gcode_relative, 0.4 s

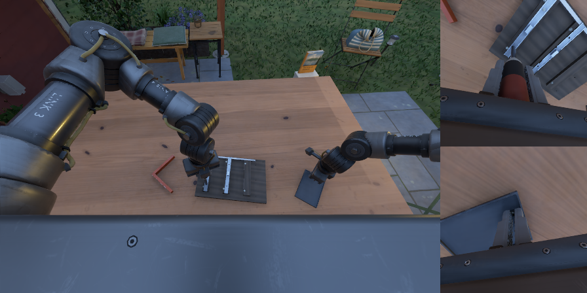R 390 -423 17, 10 -6 -99, 78 -61 12, 6. L 346 61 152, 1 0 -100, 34 -94 0, 31. Base. Head 0 60. Camera 116 0 754, 50 0 -87, 0 -100 0

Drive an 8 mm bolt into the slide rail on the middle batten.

T1 G91 G1 X-2.7 Y2.6 Z-0.2 A0.0 B0.4 C0.0 S5.0
T2 G91 G1 X0.0 Y0.0 Z0.0 A0.0 B0.0 C0.0 S10.4
